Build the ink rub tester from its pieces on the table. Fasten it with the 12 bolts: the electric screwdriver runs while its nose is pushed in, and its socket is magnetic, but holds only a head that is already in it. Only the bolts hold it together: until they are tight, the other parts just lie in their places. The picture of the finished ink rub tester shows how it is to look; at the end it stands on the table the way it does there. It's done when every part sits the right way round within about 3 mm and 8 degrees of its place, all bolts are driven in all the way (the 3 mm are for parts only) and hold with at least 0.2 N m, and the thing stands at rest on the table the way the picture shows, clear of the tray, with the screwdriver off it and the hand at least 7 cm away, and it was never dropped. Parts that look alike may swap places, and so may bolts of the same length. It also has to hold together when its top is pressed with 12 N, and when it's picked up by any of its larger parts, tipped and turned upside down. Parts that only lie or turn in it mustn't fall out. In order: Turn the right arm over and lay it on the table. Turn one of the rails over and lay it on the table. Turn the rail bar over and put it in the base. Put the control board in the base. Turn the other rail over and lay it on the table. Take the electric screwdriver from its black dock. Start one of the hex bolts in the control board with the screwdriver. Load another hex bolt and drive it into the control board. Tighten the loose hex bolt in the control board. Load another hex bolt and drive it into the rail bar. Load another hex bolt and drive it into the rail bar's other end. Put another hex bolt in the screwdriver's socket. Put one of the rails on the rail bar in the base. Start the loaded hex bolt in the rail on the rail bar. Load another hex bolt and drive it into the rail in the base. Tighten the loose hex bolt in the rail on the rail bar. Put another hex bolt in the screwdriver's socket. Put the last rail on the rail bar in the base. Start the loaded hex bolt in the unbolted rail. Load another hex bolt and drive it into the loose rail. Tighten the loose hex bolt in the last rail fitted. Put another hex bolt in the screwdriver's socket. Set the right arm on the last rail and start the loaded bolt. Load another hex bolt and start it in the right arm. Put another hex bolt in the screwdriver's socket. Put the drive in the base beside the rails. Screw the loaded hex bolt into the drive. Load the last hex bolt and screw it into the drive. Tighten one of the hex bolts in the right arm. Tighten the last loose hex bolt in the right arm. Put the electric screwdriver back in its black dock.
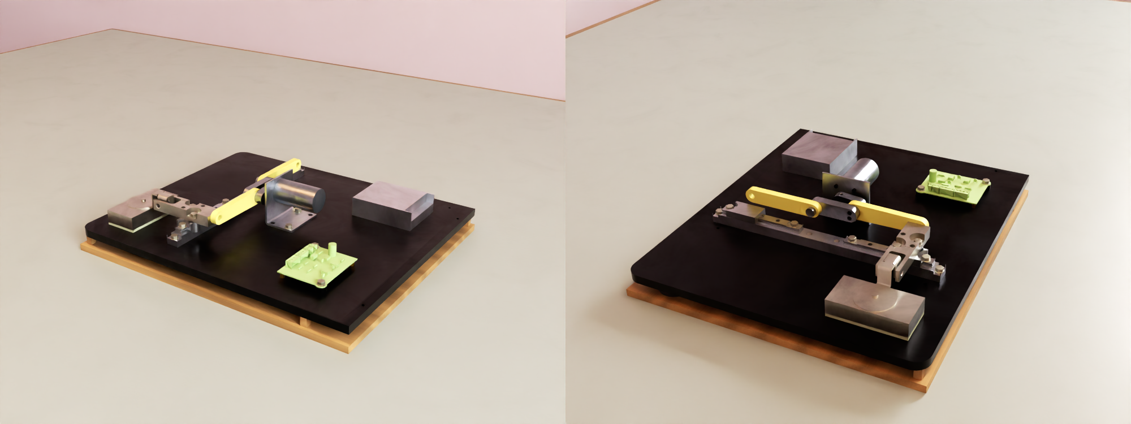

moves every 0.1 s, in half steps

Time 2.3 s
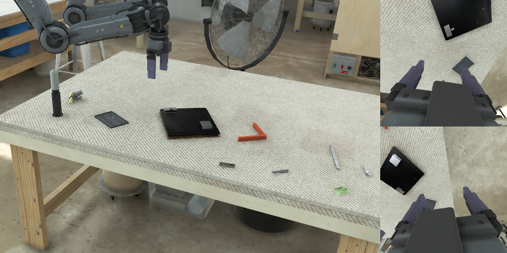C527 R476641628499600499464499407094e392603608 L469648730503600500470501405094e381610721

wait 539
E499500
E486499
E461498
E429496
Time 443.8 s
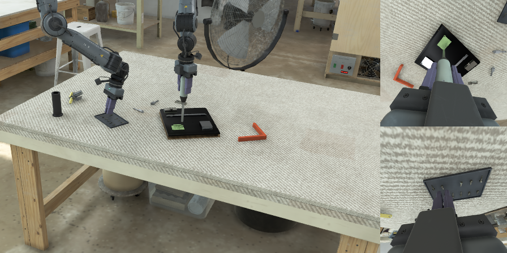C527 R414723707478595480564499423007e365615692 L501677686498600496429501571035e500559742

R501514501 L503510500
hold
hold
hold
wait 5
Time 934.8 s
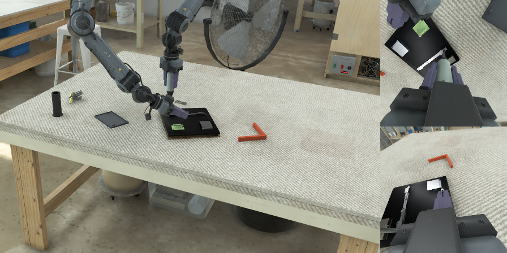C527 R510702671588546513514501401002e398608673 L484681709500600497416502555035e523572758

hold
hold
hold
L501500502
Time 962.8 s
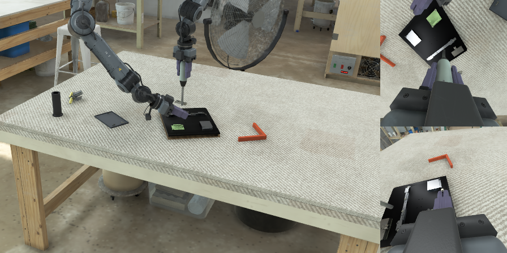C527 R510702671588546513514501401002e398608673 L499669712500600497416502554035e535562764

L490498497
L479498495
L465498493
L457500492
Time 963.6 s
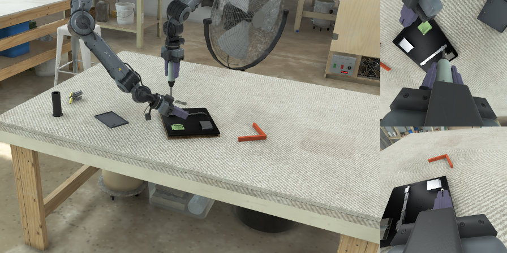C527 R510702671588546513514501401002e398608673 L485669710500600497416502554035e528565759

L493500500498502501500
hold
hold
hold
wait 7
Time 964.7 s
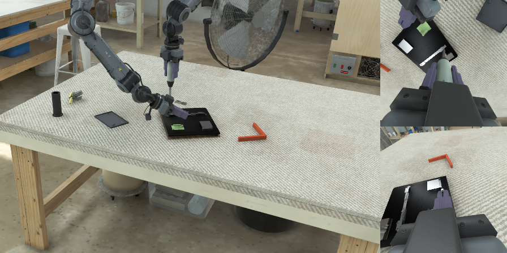C527 R510702671588546513514501401002e398608673 L484669710500600496417502555035e528566759

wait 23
L500502500
L500514500
L500524497
L499532498
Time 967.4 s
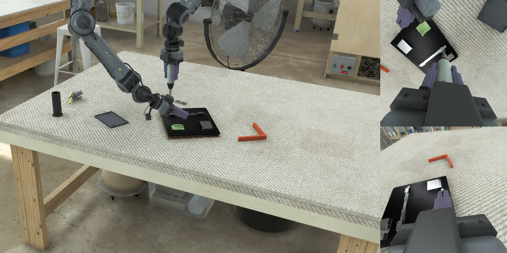C527 R510702671588546513514501401002e398608673 L485672710500600497417502555035e527567759

L500532500
L503522500e491508494
L502512499
hold
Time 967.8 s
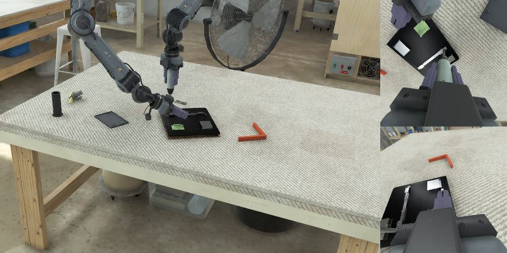C527 R510702671588546513514501401002e398608673 L485678709500600496417502555035e525570758

L500500500
hold
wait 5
L499500498
hold
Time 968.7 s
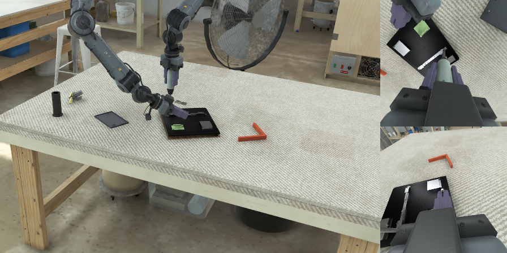C527 R510702671588546513514501401002e398608673 L485678709500600496417502555035e525570758

L498502501
L500504500
L500504500
L502502499
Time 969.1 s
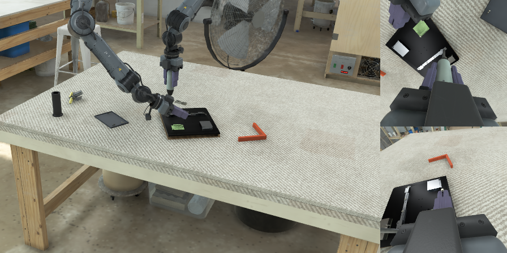C527 R510702671588546513514501401002e398608673 L484679709500600497417502555035e524571758

L502502499
L502504499
L500506500
L500508500
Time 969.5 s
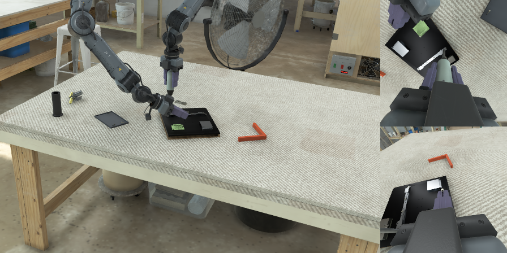C527 R510702671588546513514501401002e398608673 L484680709500600497417501555035e524571758

L500508500500498500500
hold
hold
hold
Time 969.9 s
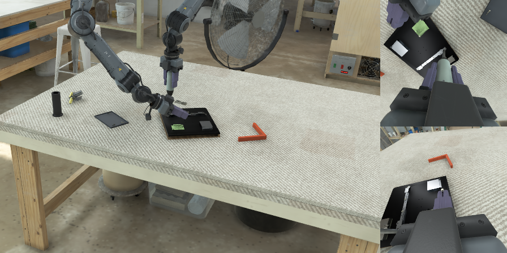C527 R510702671588546513514501401002e398608673 L484680709499600498416501555035e524571758

hold
L502506499
hold
hold
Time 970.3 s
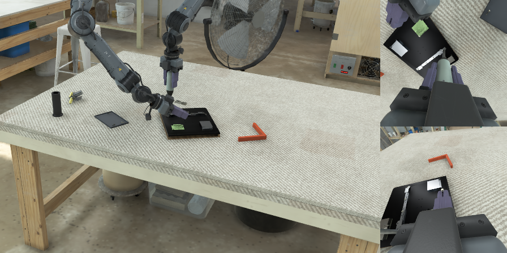C527 R510702671588546513514501401002e398608673 L484680710498600499416499555035e523571758

L505506496
L504508499
hold
L504506499
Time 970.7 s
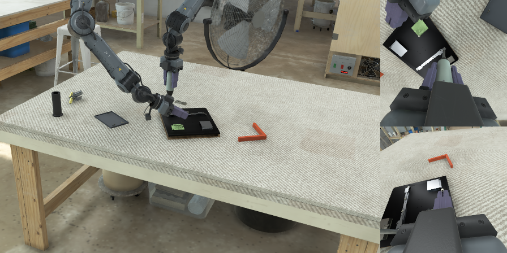C527 R510702671588546513514501401002e398608673 L484680709499600498416500555034e523571758

hold
hold
hold
hold
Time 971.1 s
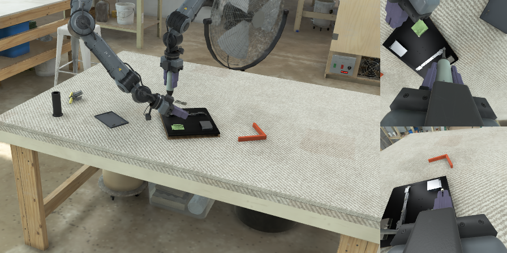C527 R510702671588546513514501401002e398608673 L484680709498600498416500555034e524571758

hold
L502508499
hold
hold
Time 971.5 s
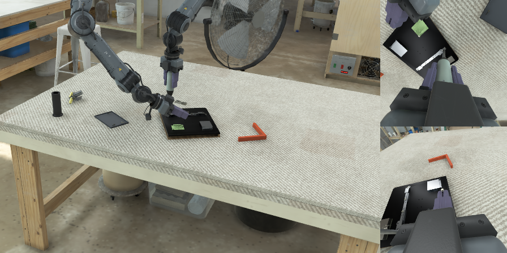C527 R510702671588546513514501401002e398608673 L484680709498600498416500555034e524571758

hold
hold
hold
hold
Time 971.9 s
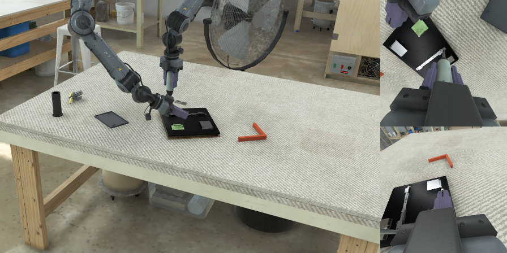C527 R510702671588546513514501401002e398608673 L484680710499600498416500555034e523571758

hold
hold
L505510496
L505508496
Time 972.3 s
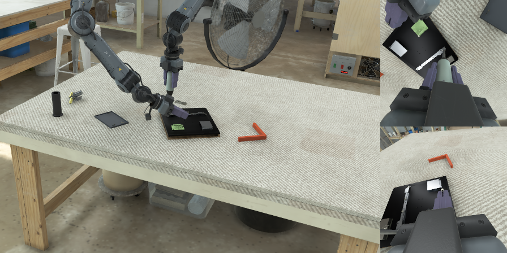C527 R510702671588546513514501401002e398608673 L484680709498600498416499555034e523571758

hold
hold
hold
hold
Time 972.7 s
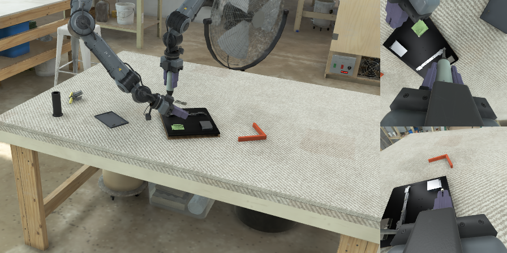C527 R510702671588546513514501401002e398608673 L484680709499600498416500555034e524571758

hold
hold
hold
hold
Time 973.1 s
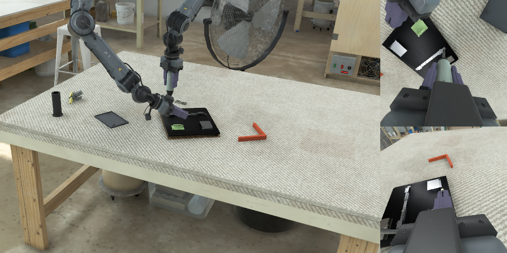C527 R510702671588546513514501401002e398608673 L484680709498600498416499554034e524571758

hold
hold
hold
hold
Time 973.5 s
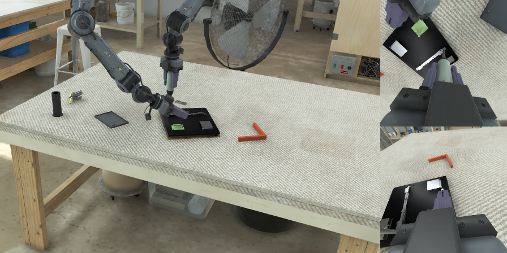C527 R510702671588546513514501401002e398608673 L484680709499600498416500555034e524571758

hold
hold
hold
hold
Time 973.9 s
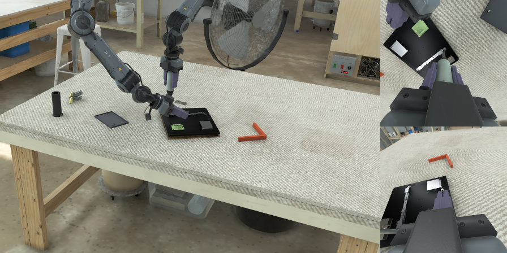C527 R510702671588546513514501401002e398608673 L484680709499600498416500555034e524571758

hold
hold
hold
hold
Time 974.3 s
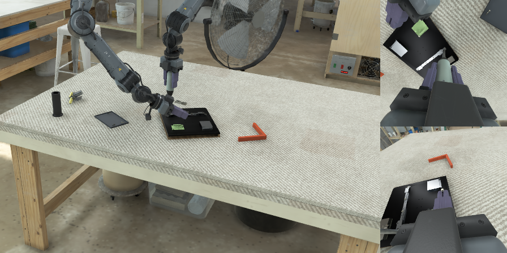C527 R510702671588546513514501401002e398608673 L484680709499600498416500555034e524571758

hold
hold
hold
hold
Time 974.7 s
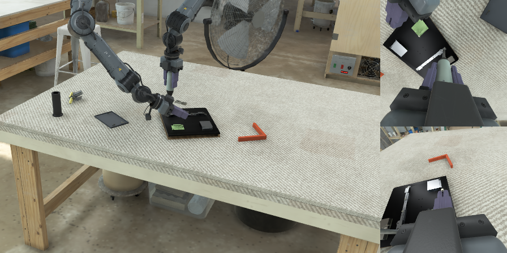C527 R510702671588546513514501401002e398608673 L484680709498600498416500555034e524571758

hold
L503508500
hold
L503506498
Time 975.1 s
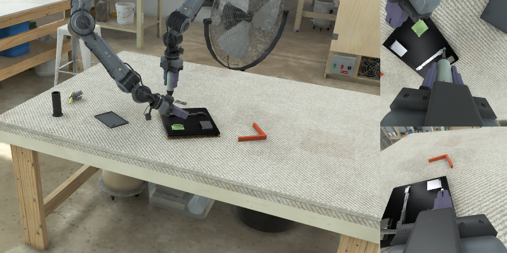C527 R510702671588546513514501401002e398608673 L484680709499600498416500555034e524571758

L502502499
L503498498
L503496500
L503496500
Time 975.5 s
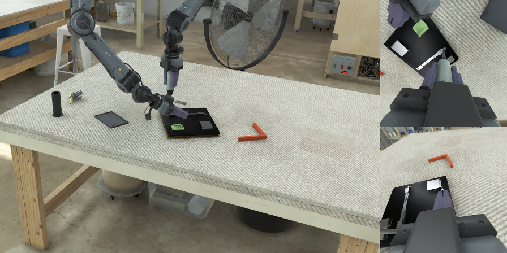C527 R510702671588546513514501401002e398608673 L484679709499600497416501554034e524571758

L502496499
hold
L502500499
L500502500
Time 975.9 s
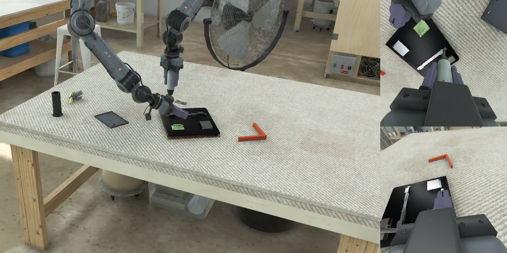C527 R510702671588546513514501401002e398608673 L485679709500600497416501554034e524571758

L500504500
hold
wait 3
L498504501
hold
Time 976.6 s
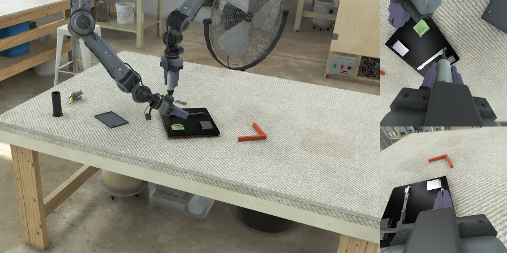C527 R510702671588546513514501401002e398608673 L485680709500600497416501554034e524571758

hold
L500504500
hold
L500506500
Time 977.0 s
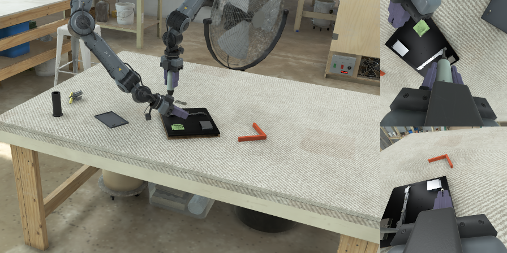C527 R510702671588546513514501401002e398608673 L485680709500600497416501554034e524571758

L498508501
hold
hold
hold
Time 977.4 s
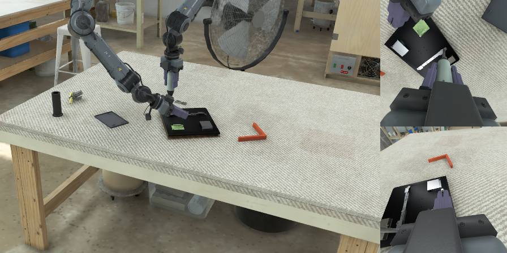C527 R510702671588546513514501401002e398608673 L485680709500600497416501554034e524571758

hold
L500504500
hold
L498506501
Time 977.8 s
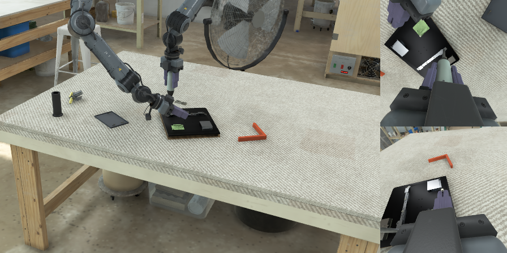C527 R510702671588546513514501401002e398608673 L485680709500600497416501554034e524571758

hold
L500506500
hold
hold
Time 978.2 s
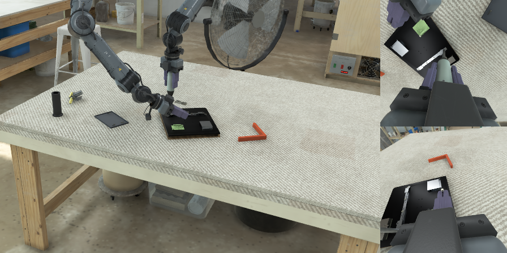C527 R510702671588546513514501401002e398608673 L485681709500600497416501554034e524572758

hold
L500506500
hold
hold
hold
L498506501
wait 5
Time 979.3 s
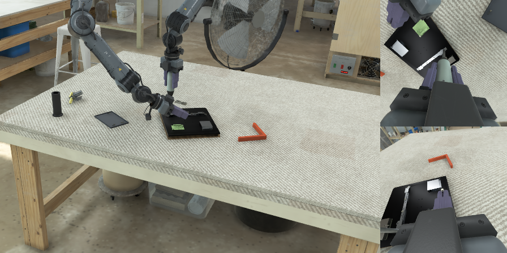C527 R510702671588546513514501401002e398608673 L485681709500600497416501554034e523572758

hold
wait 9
L500502500
L500494500
L498486501
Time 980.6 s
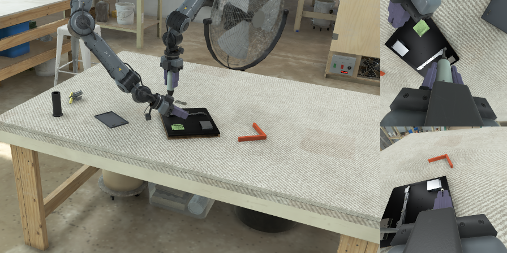C527 R510702671588546513514501401002e398608673 L485680709500600497416501554034e524571758

L500482500
L499472498
L502460499e514474495
L500452500
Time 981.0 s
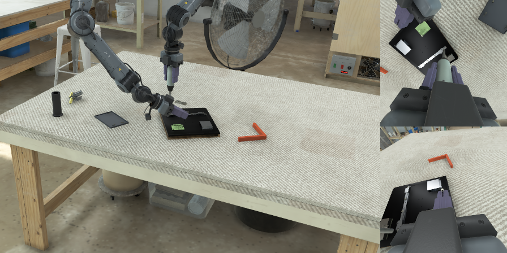C527 R510702671588546513514501401002e398608673 L485673709500600497416502555034e526568758

L500460500
L500474500
hold
hold
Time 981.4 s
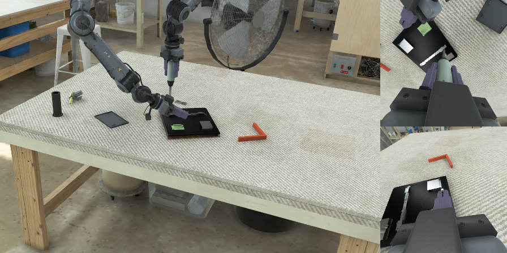C527 R510702671588546513514501401002e398608673 L485668709500600497416501554034e528565758

hold
L500498500
hold
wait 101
L500494500
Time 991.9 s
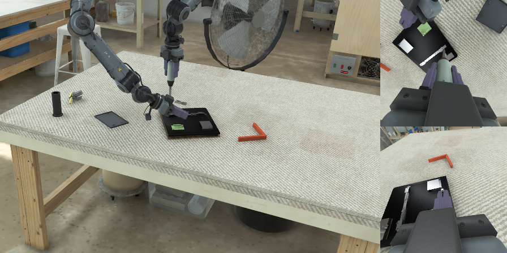C527 R510702671588546513514501401002e398608673 L485668709500600497416501554034e528565758

L500484500
L501470502
L501456502
L512448499
